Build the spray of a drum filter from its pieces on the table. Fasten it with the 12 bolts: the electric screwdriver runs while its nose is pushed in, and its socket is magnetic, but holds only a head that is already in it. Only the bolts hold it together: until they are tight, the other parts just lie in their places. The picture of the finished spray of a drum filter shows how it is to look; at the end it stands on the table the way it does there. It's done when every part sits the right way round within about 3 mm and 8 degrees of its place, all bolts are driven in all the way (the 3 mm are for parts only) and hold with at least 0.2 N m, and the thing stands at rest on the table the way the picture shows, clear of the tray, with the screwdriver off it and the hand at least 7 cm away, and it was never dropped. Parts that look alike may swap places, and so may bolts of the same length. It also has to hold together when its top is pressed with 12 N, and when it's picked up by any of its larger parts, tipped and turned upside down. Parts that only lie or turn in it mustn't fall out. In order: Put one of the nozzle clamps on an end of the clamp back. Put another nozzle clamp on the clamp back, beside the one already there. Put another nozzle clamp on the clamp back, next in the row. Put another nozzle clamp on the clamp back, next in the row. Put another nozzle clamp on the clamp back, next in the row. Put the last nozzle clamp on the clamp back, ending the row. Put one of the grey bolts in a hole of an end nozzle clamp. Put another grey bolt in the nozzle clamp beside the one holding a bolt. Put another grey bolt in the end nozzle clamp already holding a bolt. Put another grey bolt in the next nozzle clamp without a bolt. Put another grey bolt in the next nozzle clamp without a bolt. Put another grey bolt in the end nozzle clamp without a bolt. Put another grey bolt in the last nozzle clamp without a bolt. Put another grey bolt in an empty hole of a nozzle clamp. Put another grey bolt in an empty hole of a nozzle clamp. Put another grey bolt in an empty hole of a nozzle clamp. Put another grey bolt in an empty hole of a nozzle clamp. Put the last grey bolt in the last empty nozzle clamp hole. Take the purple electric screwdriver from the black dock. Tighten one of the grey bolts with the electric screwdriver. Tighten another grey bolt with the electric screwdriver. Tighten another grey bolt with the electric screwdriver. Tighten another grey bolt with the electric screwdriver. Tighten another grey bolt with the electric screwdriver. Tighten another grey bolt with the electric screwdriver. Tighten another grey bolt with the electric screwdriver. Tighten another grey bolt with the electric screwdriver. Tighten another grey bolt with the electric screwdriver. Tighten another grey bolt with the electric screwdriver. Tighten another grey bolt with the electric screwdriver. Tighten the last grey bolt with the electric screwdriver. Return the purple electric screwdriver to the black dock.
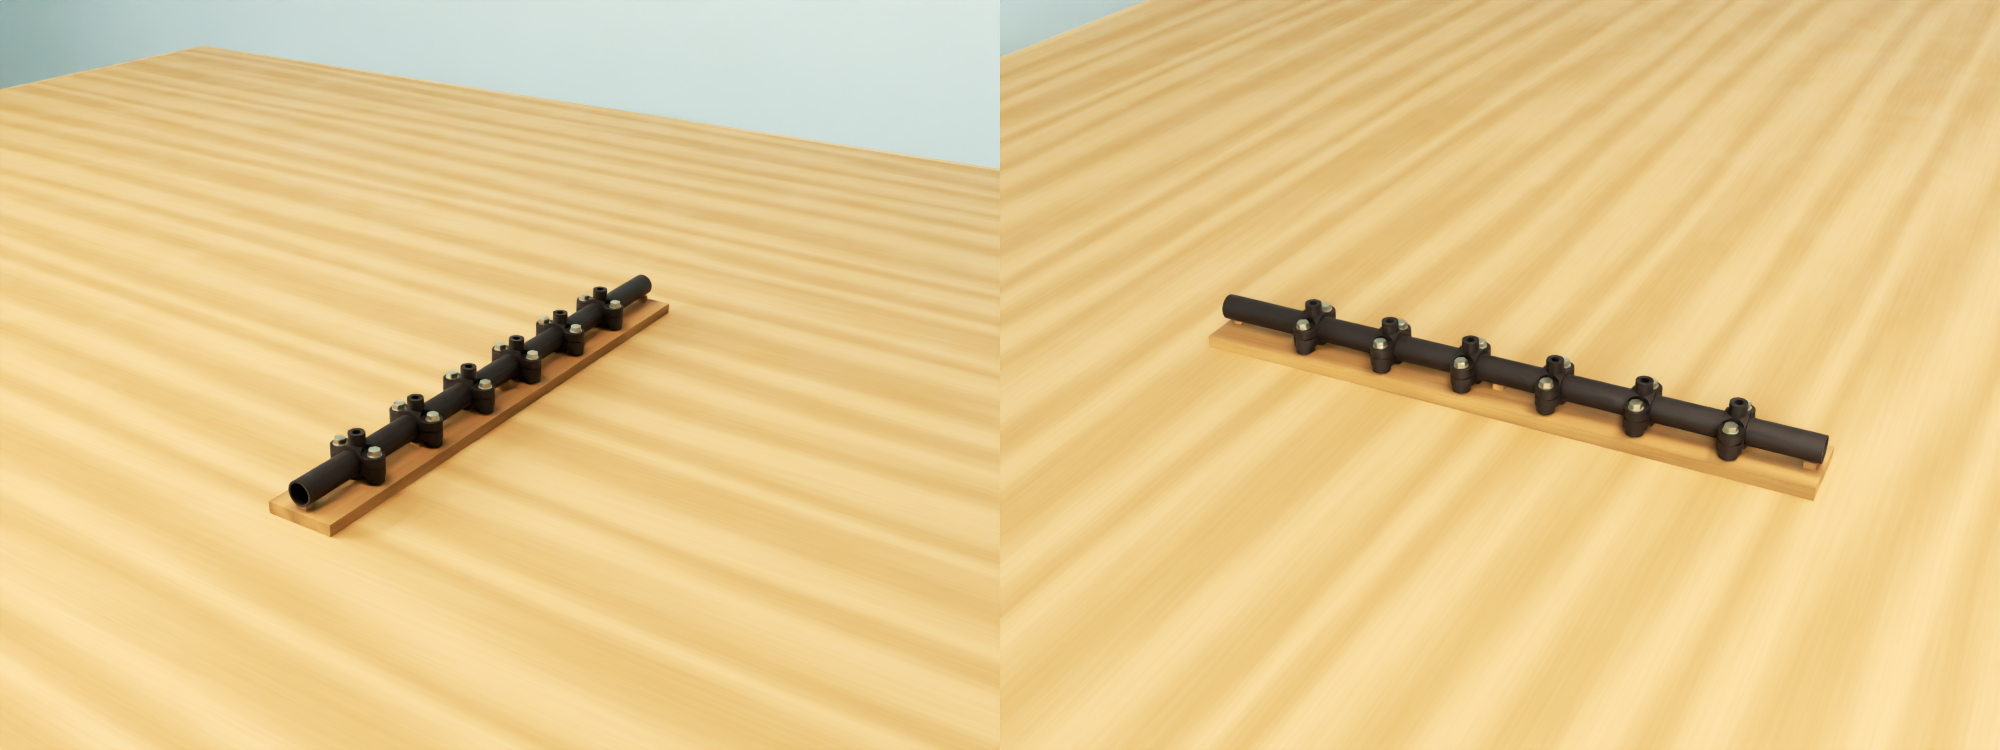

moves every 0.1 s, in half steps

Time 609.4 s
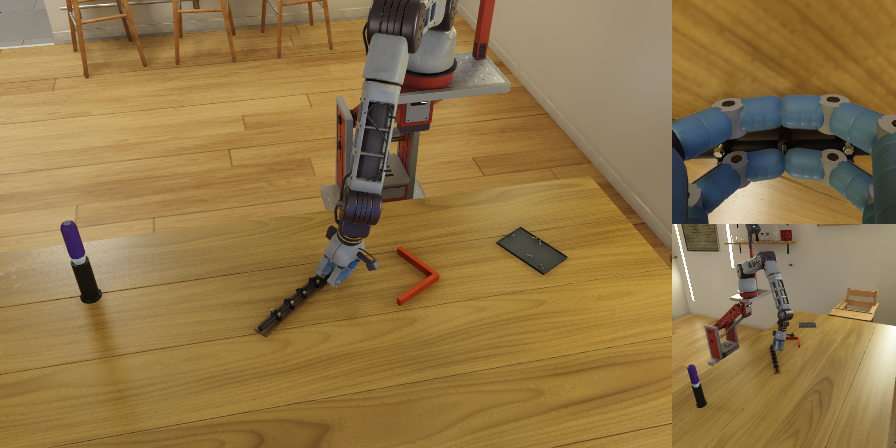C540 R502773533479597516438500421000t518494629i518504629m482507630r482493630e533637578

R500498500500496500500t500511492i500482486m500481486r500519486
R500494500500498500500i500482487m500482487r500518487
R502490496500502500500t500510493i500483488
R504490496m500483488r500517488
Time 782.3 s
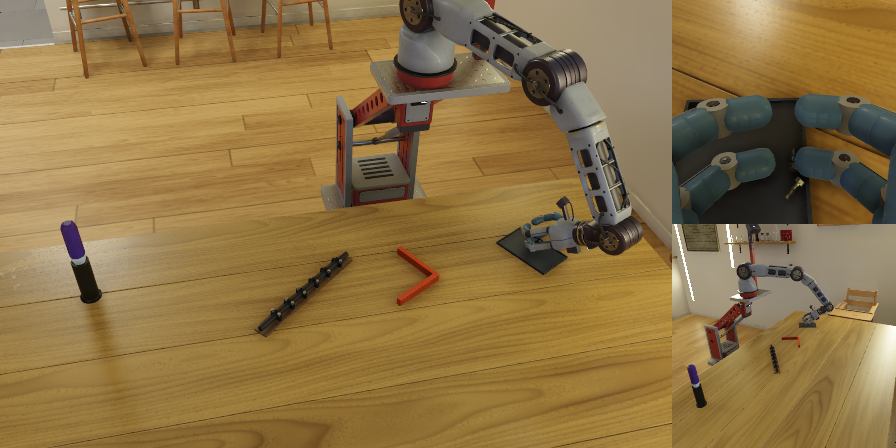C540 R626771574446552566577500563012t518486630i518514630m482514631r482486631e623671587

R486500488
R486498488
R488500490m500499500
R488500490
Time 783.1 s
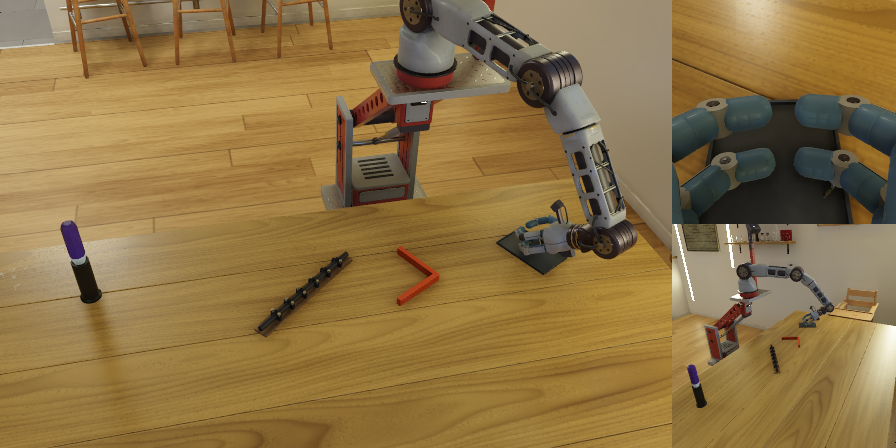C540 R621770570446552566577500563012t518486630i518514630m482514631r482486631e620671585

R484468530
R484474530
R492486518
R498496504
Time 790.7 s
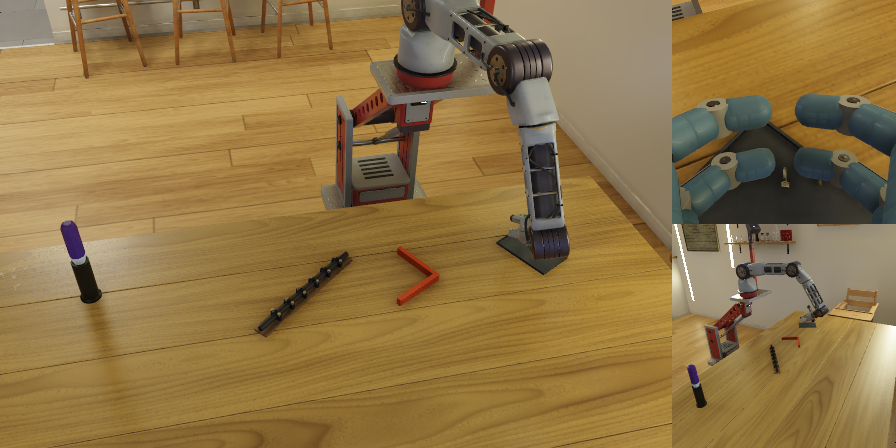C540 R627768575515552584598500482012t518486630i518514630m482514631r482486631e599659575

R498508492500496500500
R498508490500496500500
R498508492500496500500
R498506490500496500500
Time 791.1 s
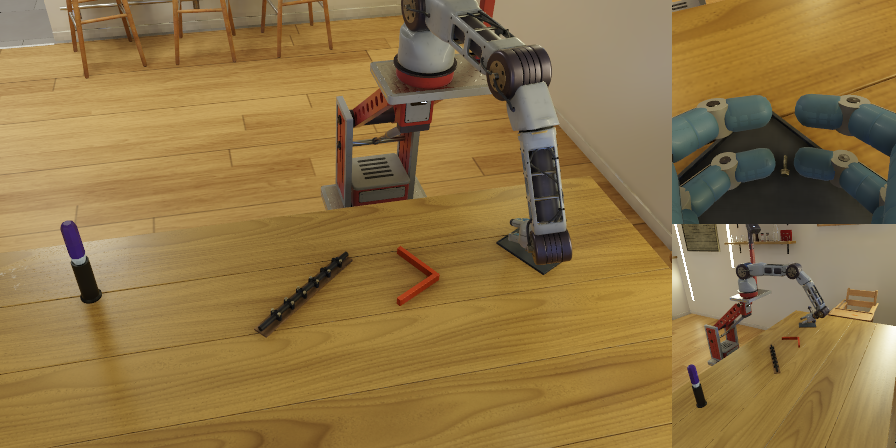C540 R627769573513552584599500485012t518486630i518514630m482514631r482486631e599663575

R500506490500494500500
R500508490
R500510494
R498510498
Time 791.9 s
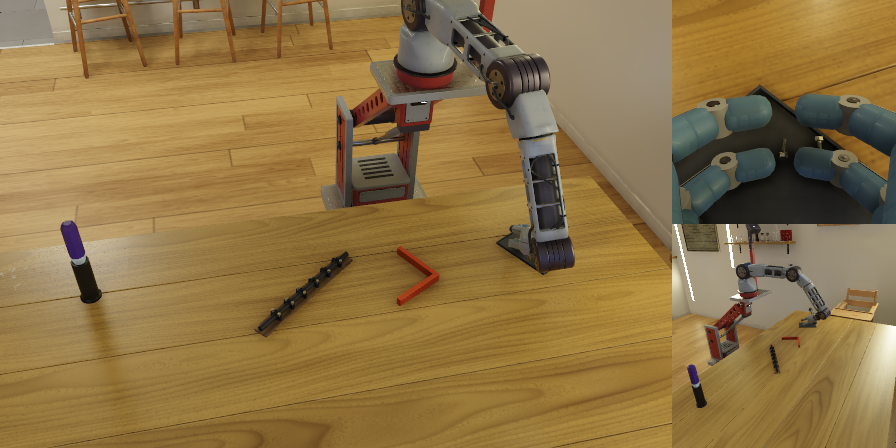C540 R626772571511552584599500488012t518486630i518514630m482514631r482486631e599667575

R500504498
hold
R500500500
Rm500501500
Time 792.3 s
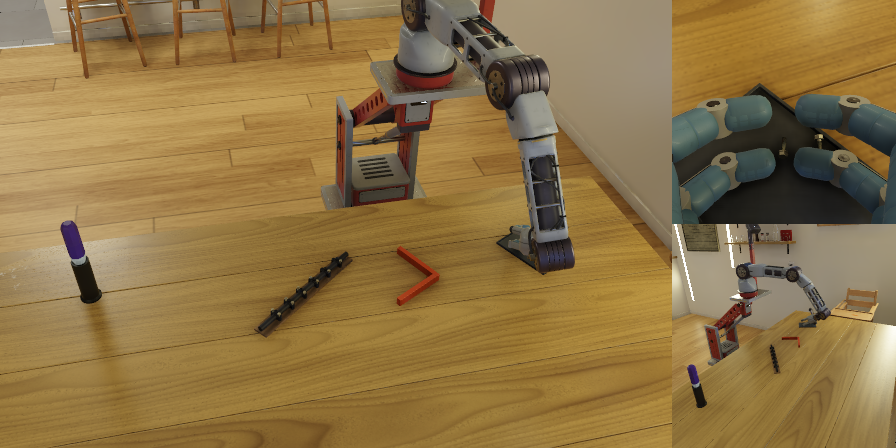C540 R626773571511552584599500488012t518486630i518514630m482514631r482486630e599668575

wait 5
Rr500499500
R500498500
R500498504
R500498508
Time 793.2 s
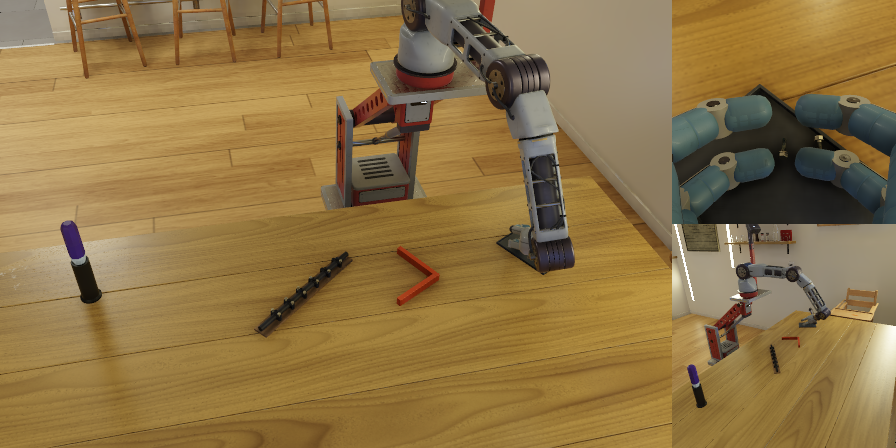C540 R626772571511552584599500488012t518486630i518514630m482514631r482486630e599667575

R502500510
R502500510
Rr500501500
R498502500
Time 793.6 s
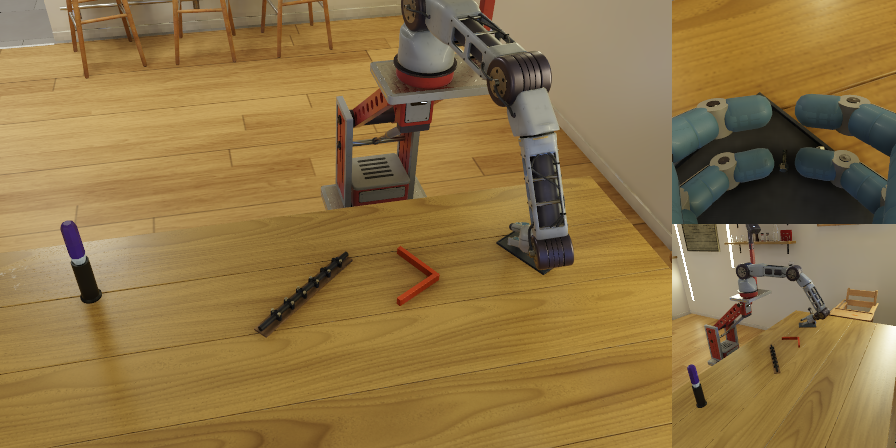C540 R627772573511552584599500488012t518486630i518514630m482514630r482486630e600666575

hold
hold
hold
hold
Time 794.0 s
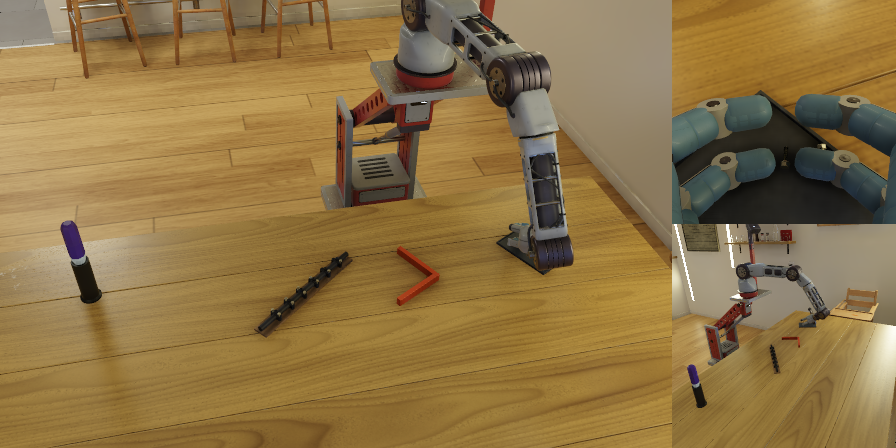C540 R626773573511553584599500488012t518486630i518514630m482514630r482486630e600666575

hold
hold
Rm500500501
hold
hold
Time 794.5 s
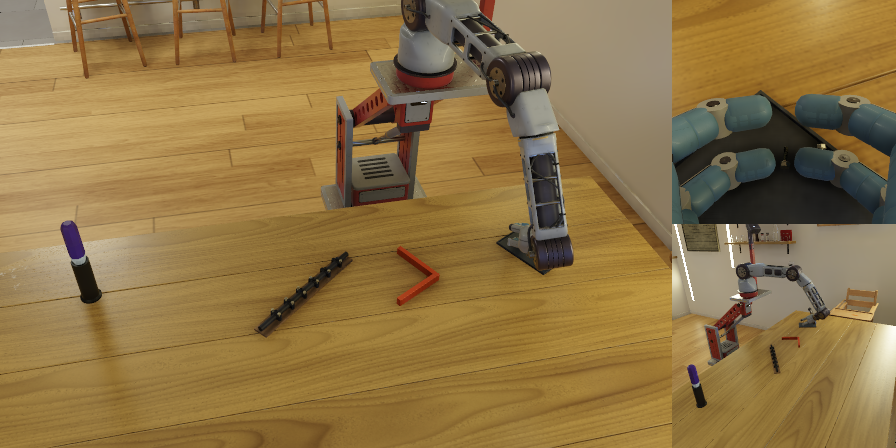C540 R626773573511553584599500488012t518486630i518514630m482514631r482486630e600666575

hold
R502502500
R502504500m500499500
Rt500504500i500496500m500496500r500504500
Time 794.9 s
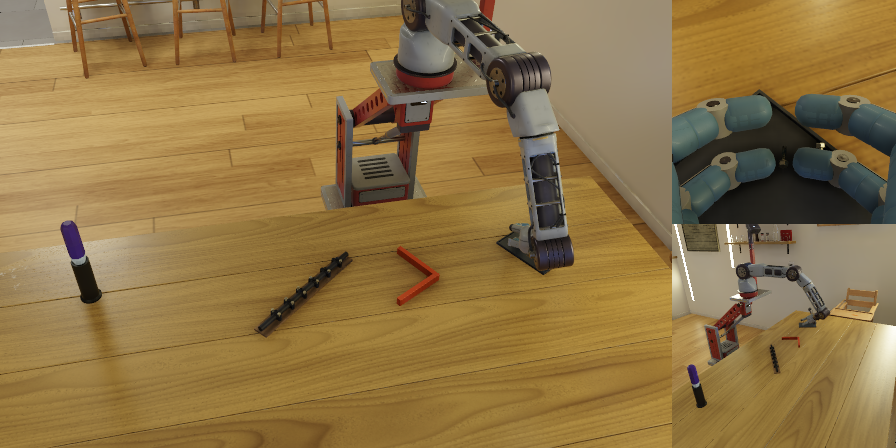C540 R627773572511553584599500488012t518486630i518514630m482512630r482486630e600666575

R500504500t500505500m500495500r500505500
Ri500495500
Rt500504500i500495500m500496500r500505500
Rt500503500i500495500m500498500r500505500
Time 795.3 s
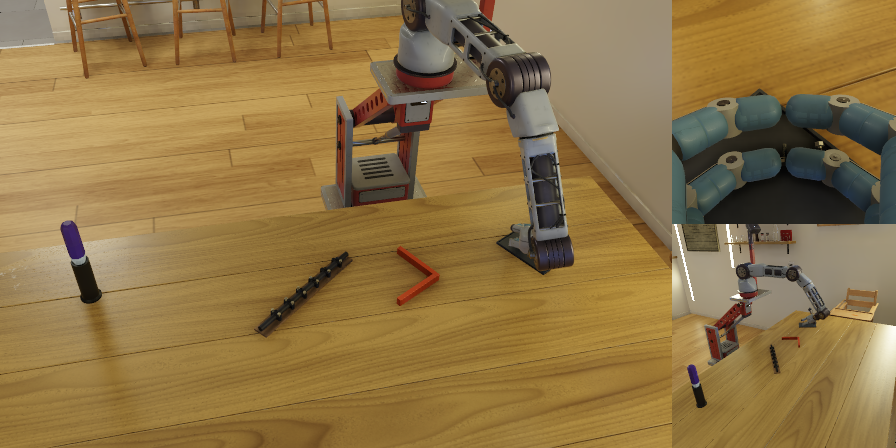C540 R627773572511553584599500488000t518492630i518508630m482508631r482491631e600667575

Rt500503500i500495500m500501500r500499500
R500504502t500499500i500499500m500499500r500501500
Rt500501499i500497498m500496498r500504498
Rt500502498i500496497m500494498r500506498
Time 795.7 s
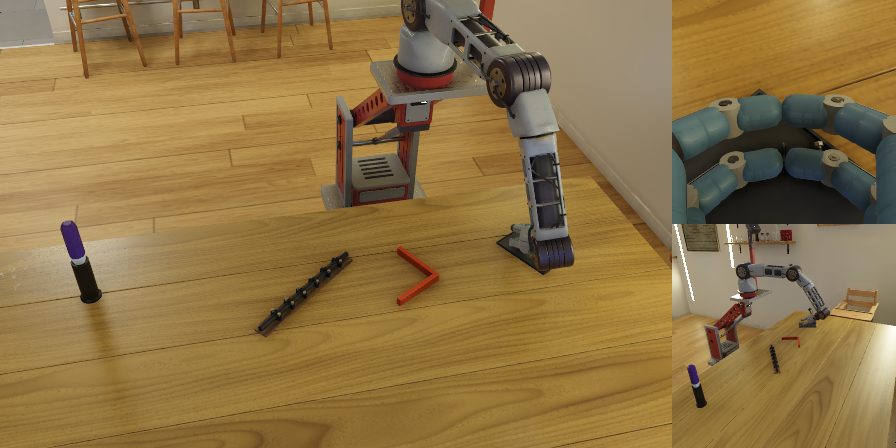C540 R627773572511553584599500488000t518492630i518506630m482507630r482491630e600667575

Rt500503498i500496497
Rm500495498r500505498
hold
hold
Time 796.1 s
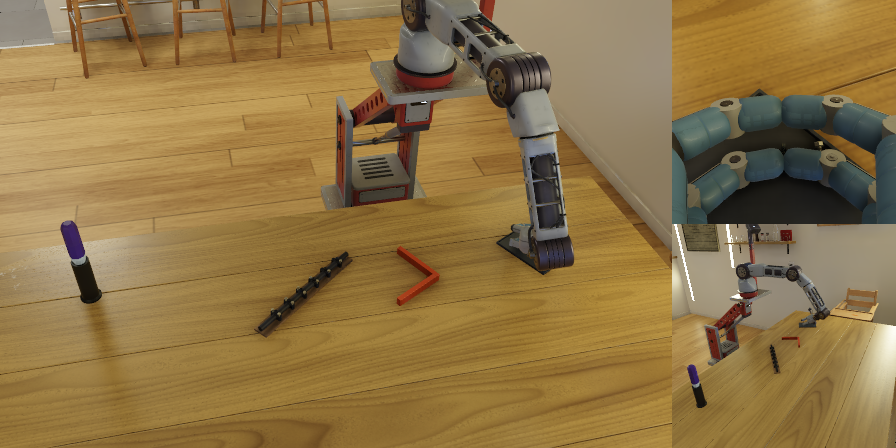C540 R627773572511553584599500488000t518493630i518506629m482506630r482492630e600667575

R500500502i500496498m500495497r500505497
Rt500503498i500495497m500494497r500506497
R500498500t500504498i500494497m500493496r500507496
R500496500r500508496
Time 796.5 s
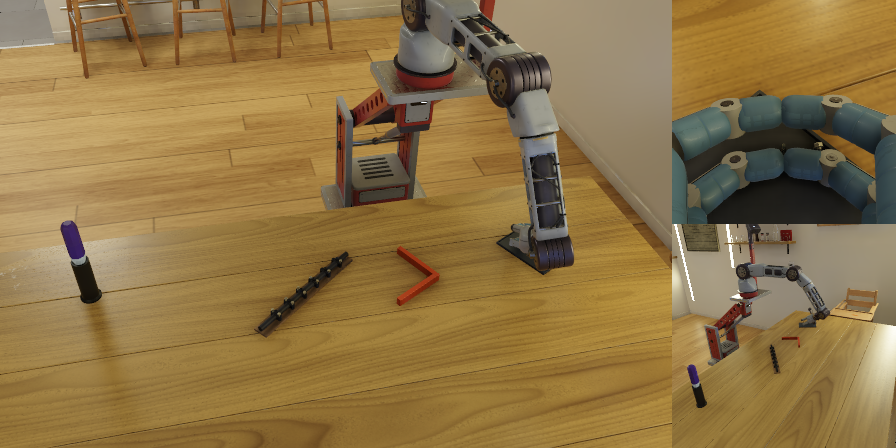C540 R627773572511553584599500488000t518493630i518505629m482506630r482492630e600666575

Rt500504498
R500496500
Ri500494496
hold
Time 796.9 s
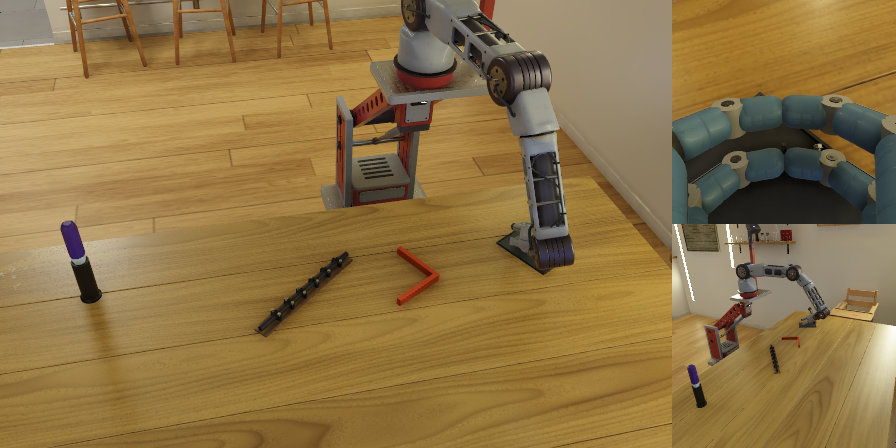C540 R627772572511552584599500488000t518494630i518505629m482507630r482493630e600666575

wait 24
R498498500t500507495i500490493m500488492r500512492
R498494500500502502500t500510493i500485490m500484488r500516488
R492486498500506506500i500485490m500483488r500517488
R484478496502514514500
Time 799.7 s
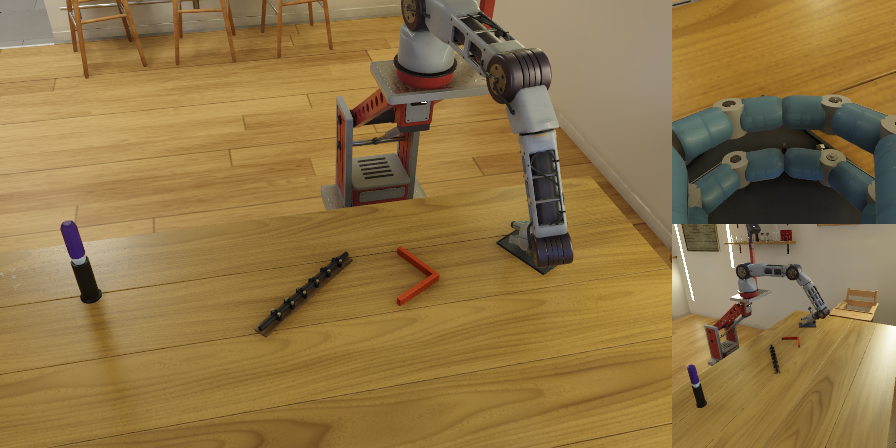C540 R626770572511553584599502485000t518494629i518505629m482507630r482493630e599664575

R474474494502524522500
R464474491501532532500
R456476487501540538500
R452482485503544542500
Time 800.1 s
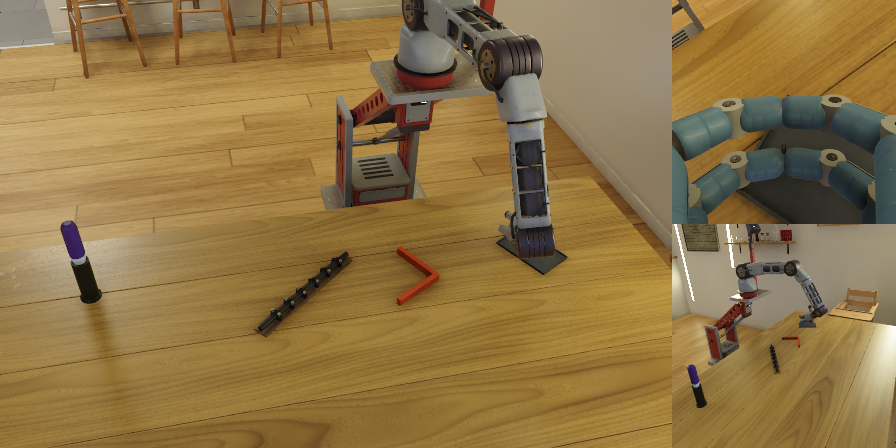C540 R618765570519555581589524462000t518494629i518505629m482506630r482493630e593656573

R450486483503546542500
R450488481503546542500
R448488483505548540500
R446492483505548540500
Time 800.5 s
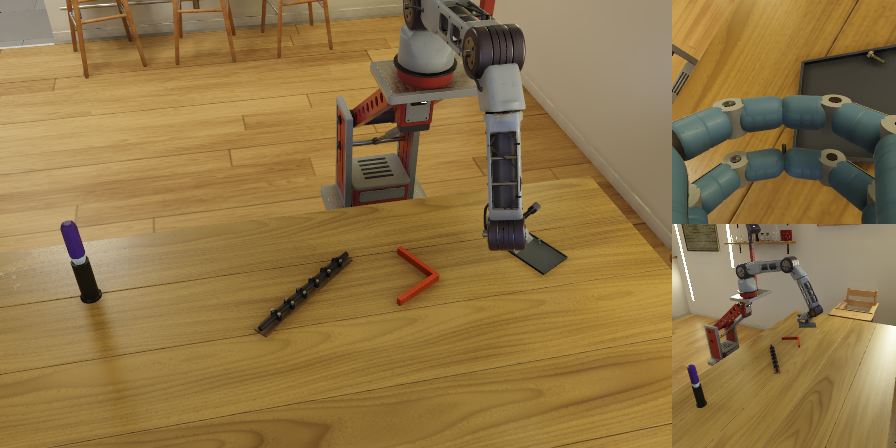C540 R609763566529559575562548438000t518494629i518505629m482506630r482493630e583649572

R446494483507548540500
R446496483507550540500
R444496483507550538500
R444496481507550536500
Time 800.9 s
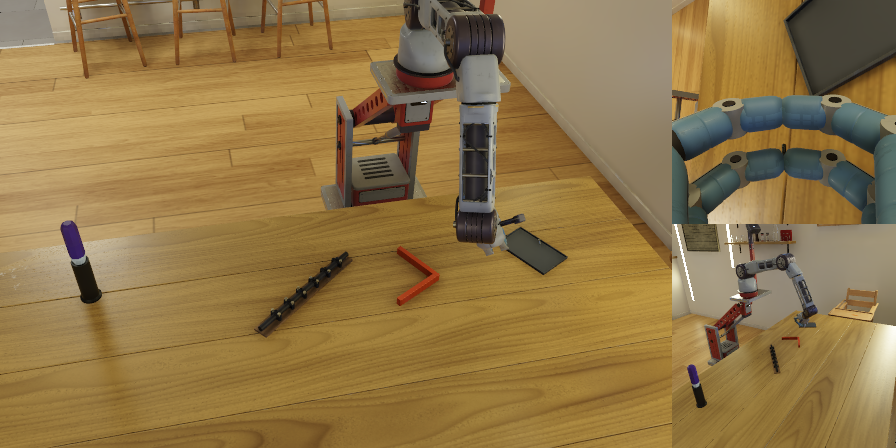C540 R598763562537565567522564426000t518494629i518505629m482506630r482493630e572643572

R444496481509550536500
R444498481509552534500
R442498481509552534500
R442498481511552534500
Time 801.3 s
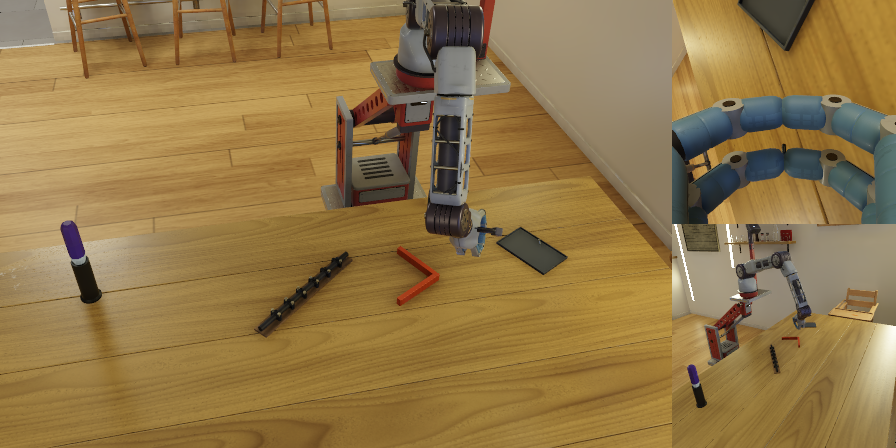C540 R586762558543570557480569431000t518494629i518505629m482506630r482493630e562639572

R442498481511554532500
R440500481512554530500
R436502483512554530500
R436500481514554528500
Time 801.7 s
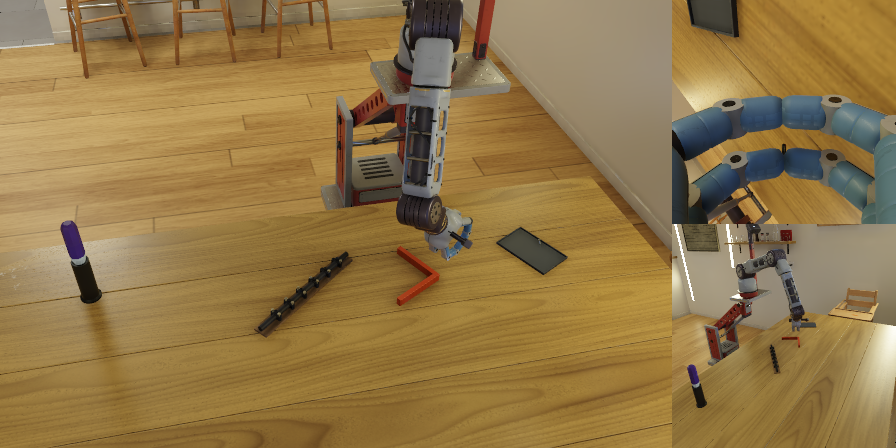C540 R574763554548575546442566452000t518494629i518505629m482506630r482493630e552635574

R436498483514556528500
R436498483514556526500
R436498485514556526500
R434498485514556524500
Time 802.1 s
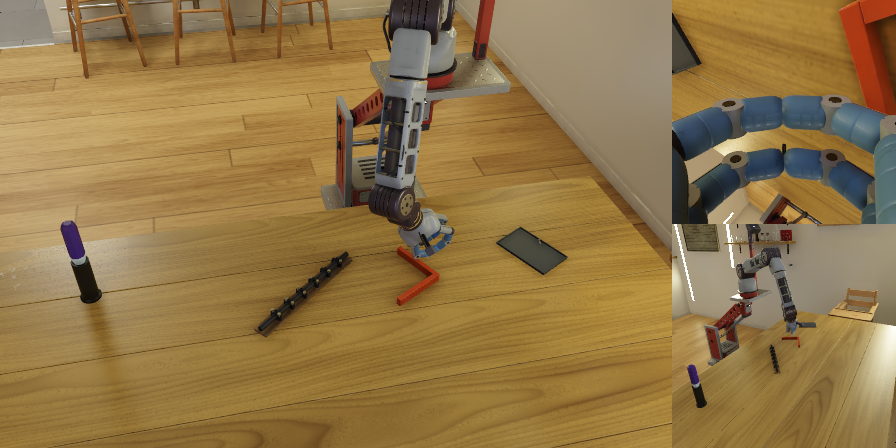C540 R561762550550580534419557486000t518494629i518505629m482506630r482493630e542632577

R436498487514556524500
R436500489514556522500
R436500489514558520500
R432498489514558520500
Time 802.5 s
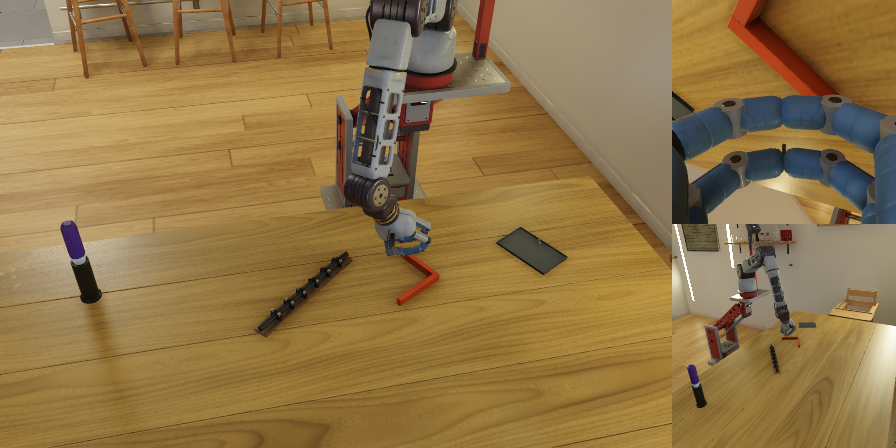C540 R548762547549584522414543526000t518494629i518505629m482506630r482493630e534629580

R432498489516558520500
R434500491516558518500
R434502493514560516500
R434502495514560516500
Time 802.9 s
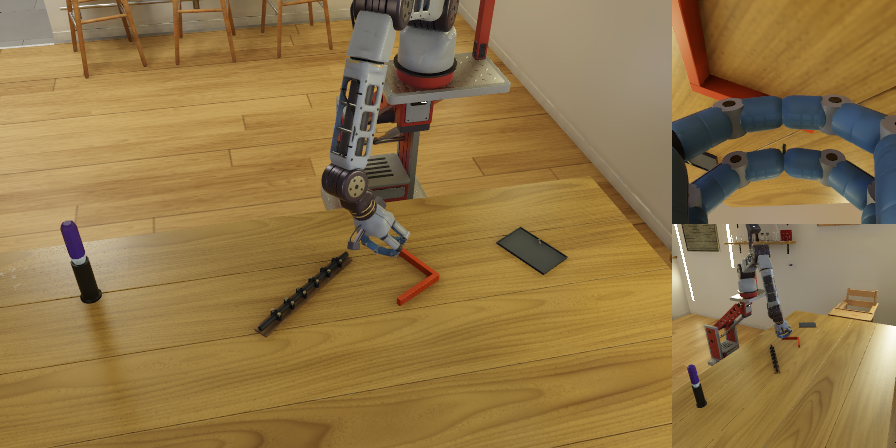C540 R534763546546588512428529563000t518494629i518505629m482506630r482493630e526627584

R436502495514560516500
R438502495514560514500
R440502497512560512500
R438504499512560512500
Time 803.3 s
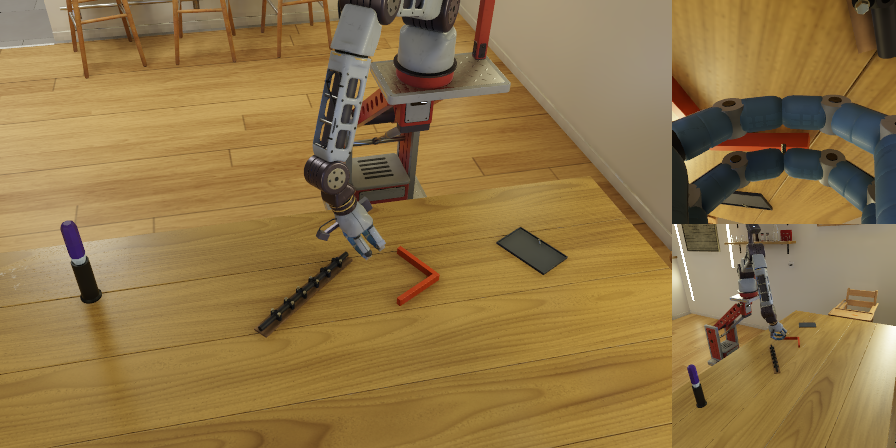C540 R521763545540591502459517590000t518494629i518505629m482506630r482493630e520625587

R438504499512560512500
R438506499512562510500
R440504501510562508500
R442506501510562508500
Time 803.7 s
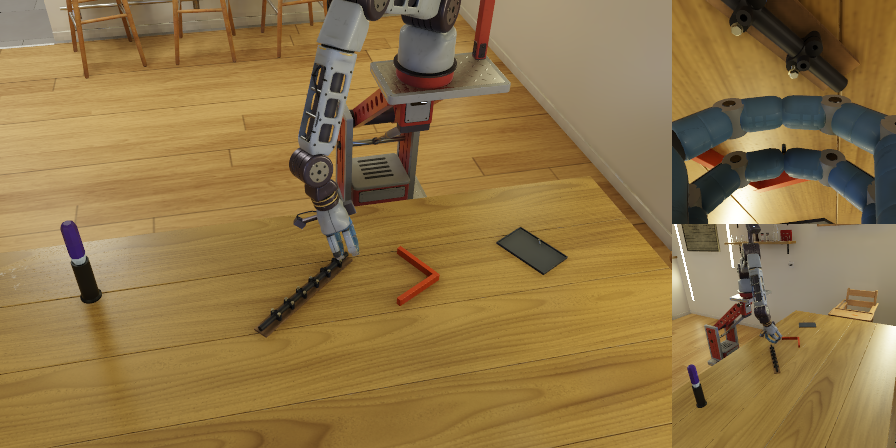C540 R508764545533594493500508600000t518494629i518505629m482506630r482493630e514624591

R442506499510562508500
R442508495510562506500
R444510495508560506500
R450514495506558504500
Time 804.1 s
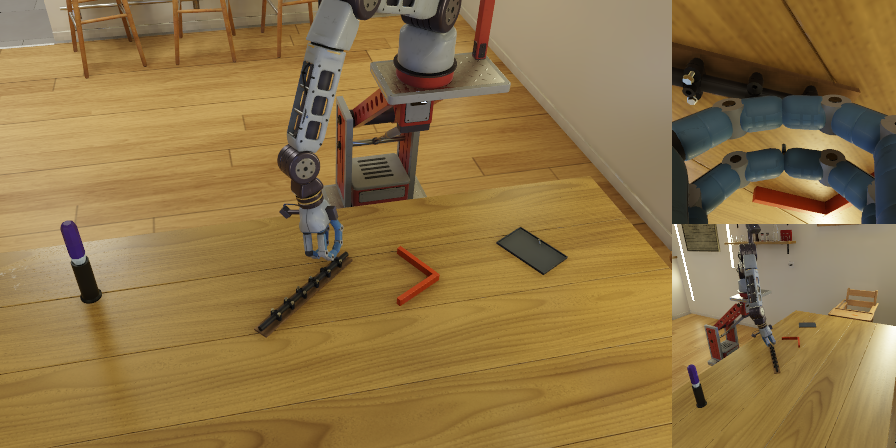C540 R497766544525596486541502591000t518494629i518505629m482506630r482493630e509625593

R456518497504550504500
R464522497504538502500
R478520498502524502500
R488518498502512502500
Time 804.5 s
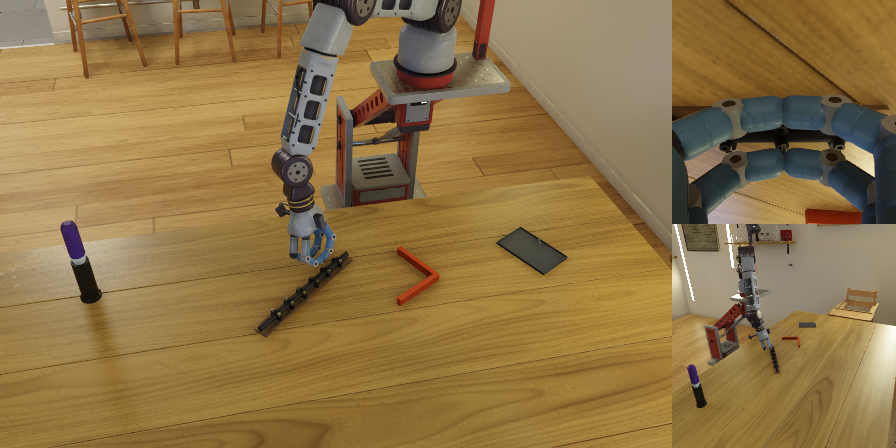C540 R490770543520596483562501579000t518494629i518505629m482506630r482493630e506628594

R496512500
hold
hold
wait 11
R500502500t500512491i500481486m500479484r500521484
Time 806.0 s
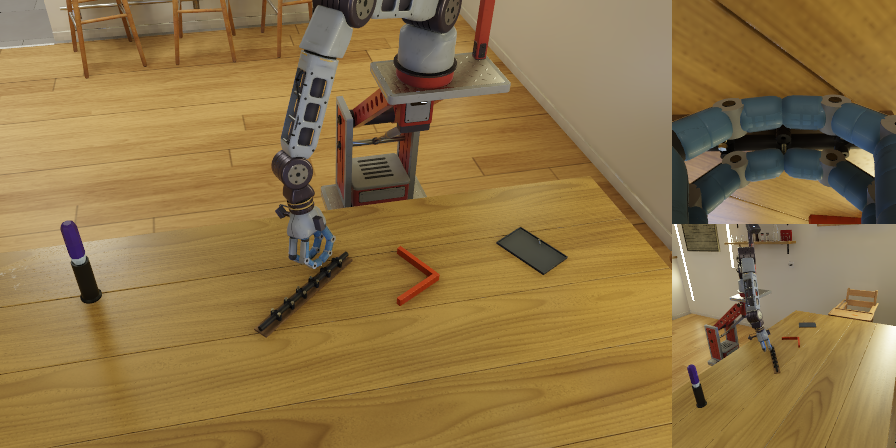C540 R490771543520597483562501578000t518494629i518505629m482506630r482493630e506629593

R500508500t500513491i500480485m500478483r500522483
R502510500m500478482
R502508500r500523482
R502504500
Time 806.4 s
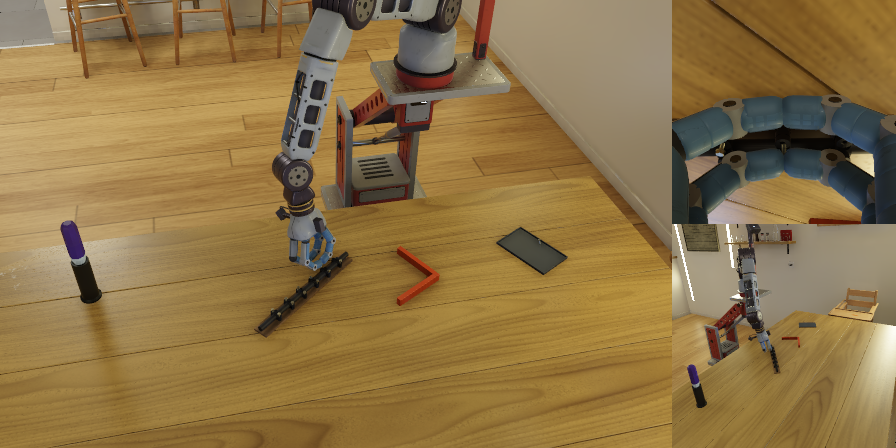C540 R490772543520597483562501578000t518495629i518505629m482506630r482493630e506630593

hold
R500502498
R500502498
hold
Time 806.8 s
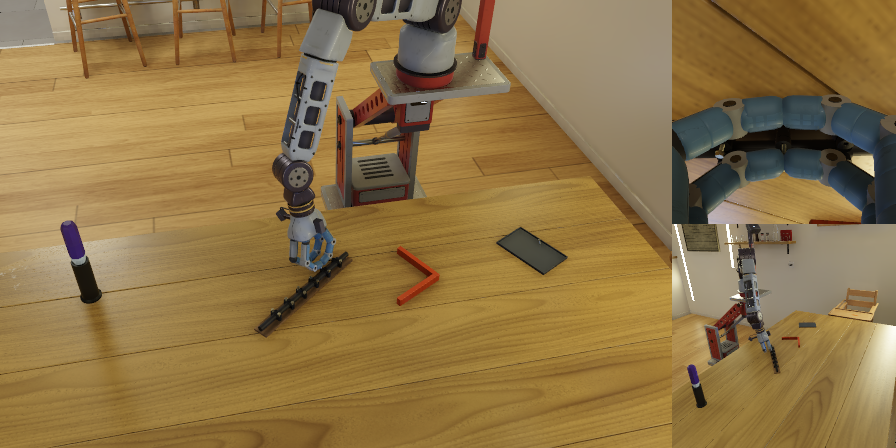C540 R491773543520597483562501578000t518495629i518505629m482506630r482493630e506631593

R502502500500498498500
hold
R500502500500504500500
hold
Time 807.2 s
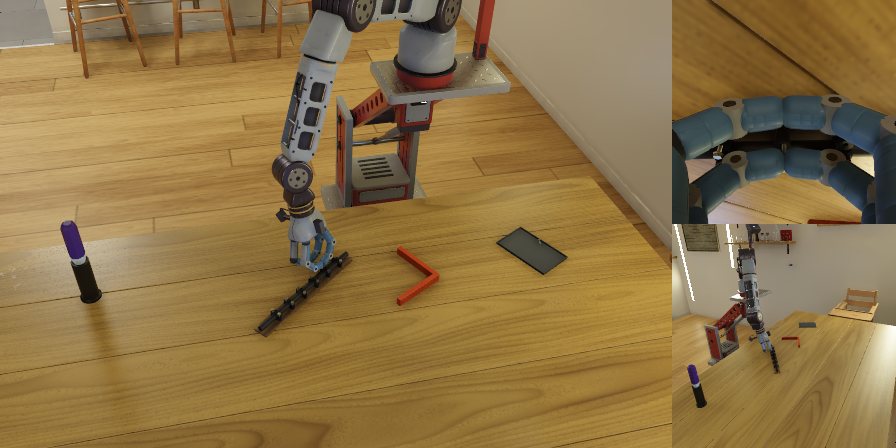C540 R491773543520596483562500578000t518495629i518505629m482506630r482493630e506631593

R500502500500498500500
hold
R500500500500500500500
R500500500500500500500
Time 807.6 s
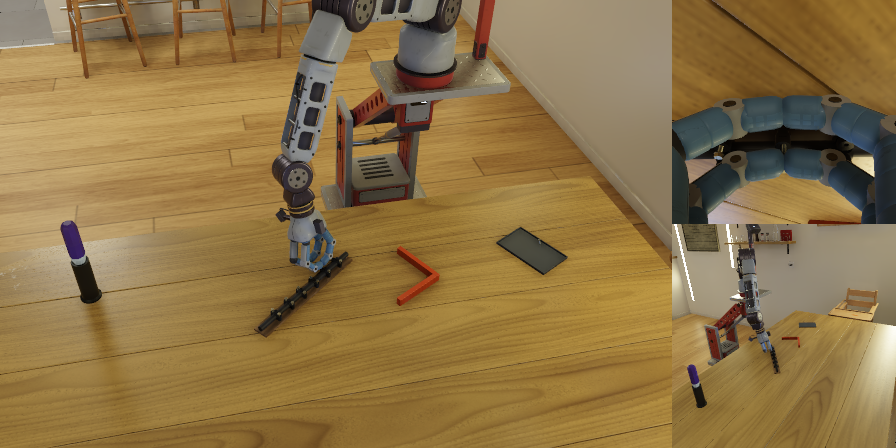C540 R491773543520596483562501579000t518495629i518505629m482506630r482493630e506631593

hold
hold
hold
hold
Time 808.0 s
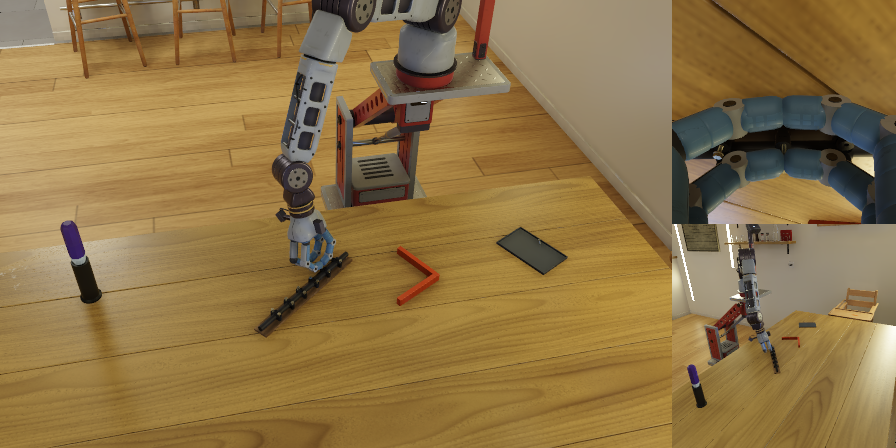C540 R491773543521596483561501579000t518495629i518505629m482506630r482493630e506631593

hold
hold
hold
hold
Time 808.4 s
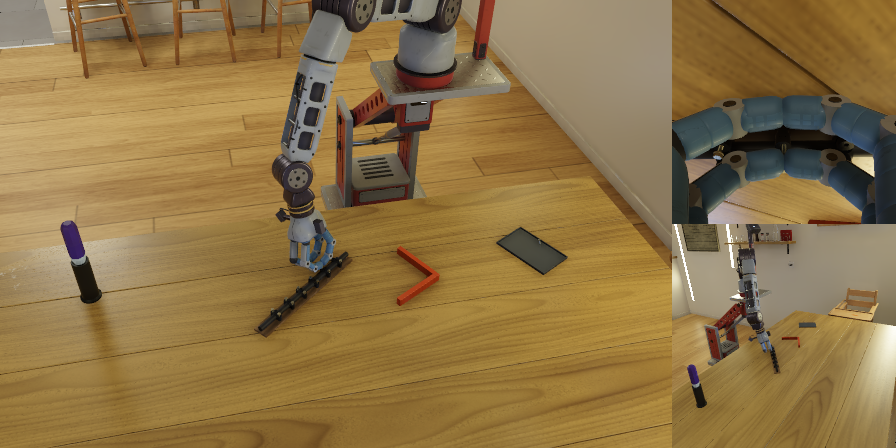C540 R491773543521596483561501579000t518495629i518505629m482506630r482493630e506631593

hold
hold
R500500500500498500500
R500500500500494500500
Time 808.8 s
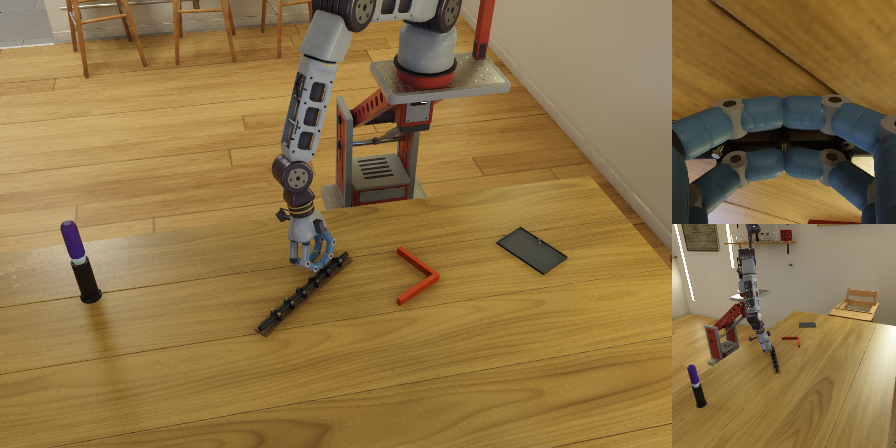C540 R491773543521596483561501579000t518495629i518505629m482506630r482493630e506631593

hold
R500500500500502500500
R500500500500506500500t500513491
R500502500500500500500
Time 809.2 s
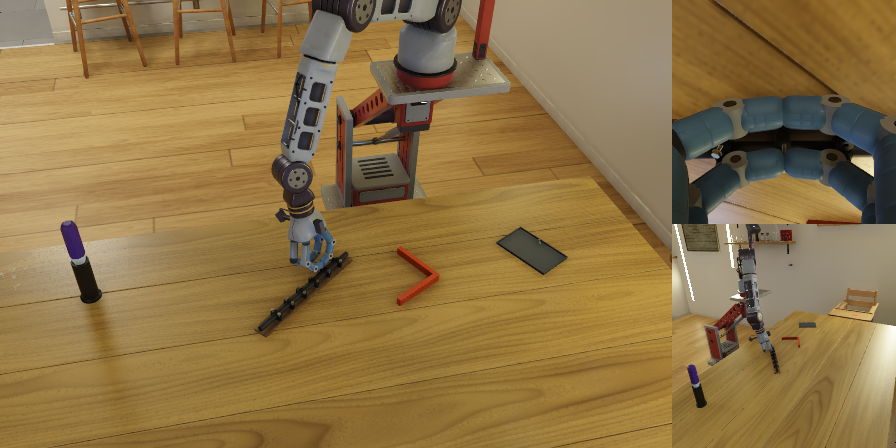C540 R491773543521596483561501579000t518495629i518505629m482506630r482493630e506631593

R500502498500494500500
R500500498500500500500i500480484m500477482
R500500500500506500500t500512492i500481486m500480485r500520485
R500500502500502500500
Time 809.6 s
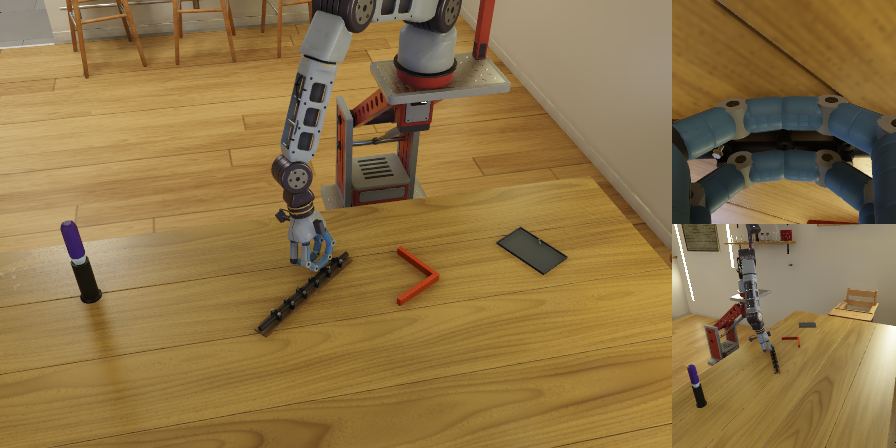C540 R491773542521596483561501579000t518497628i518503628m482503628r482496628e506632593

R500502500500494500500
R500502500500496500500i500480486m500479485
R500500500500502500500t500513491
R500500500m500479484r500521484
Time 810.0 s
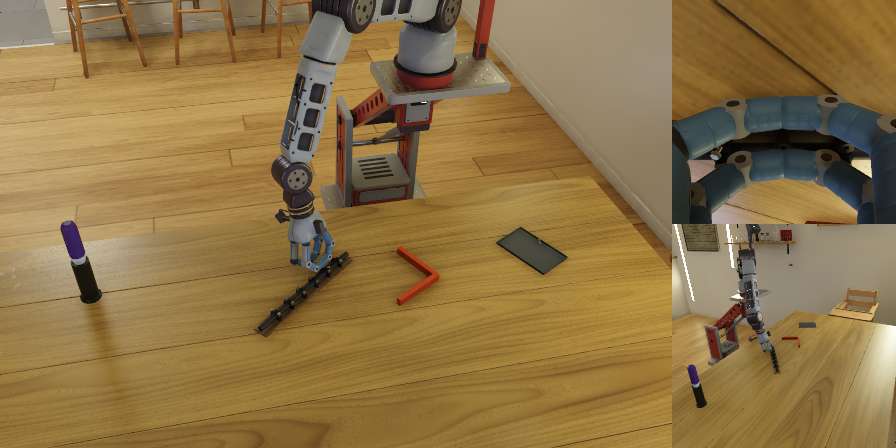C540 R491774543521596484560500580000t518497628i518503628m482503629r482496629e506632593

Ri500480485
hold
R500502500
hold
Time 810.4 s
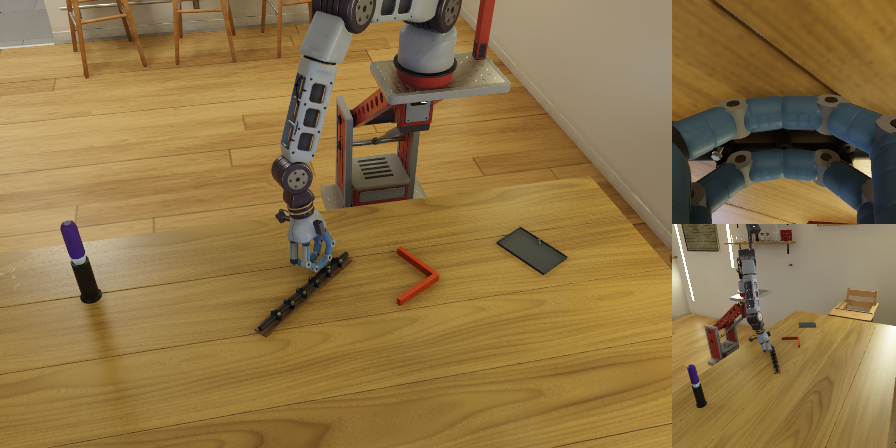C540 R491774543521596484561501580000t518497628i518503628m482503629r482496629e506632593

R500502500
hold
R500502498
hold
R500502500
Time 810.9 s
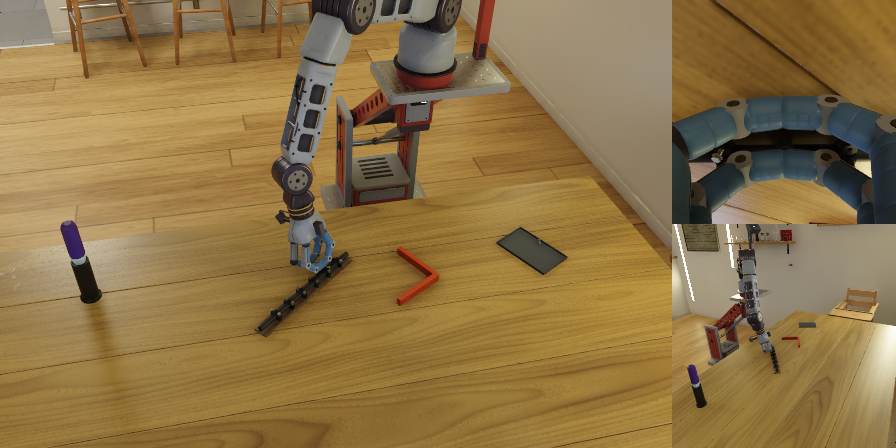C540 R491774542521596484561501580000t518497628i518503628m482503629r482496629e506633592

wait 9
Rt500512492i500481487m500481486r500520486
R500498500t500510494i500484490m500484489r500517489
R500494500t500509494i500486491m500486490r500515490
R500486502t500508495i500487492m500487491r500513491
R498482504t500507495i500488493m500488492r500512492
